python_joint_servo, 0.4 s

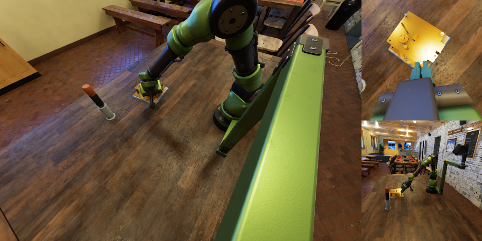R joints -62 32 -37 116 -35 33 84, 411 121 68, 42 -34 -84, -62 -78 1, 8. Camera 19 441 534, 30 -46 -83, -84 -55 0
arm.servo_j([-1.087, 0.556, -0.644, 2.026, -0.616, 0.578, 1.472])
arm.gripper.move(0.008)

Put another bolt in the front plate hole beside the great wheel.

arm.servo_j([-1.087, 0.561, -0.644, 2.027, -0.614, 0.572, 1.477])
arm.gripper.move(0.000)
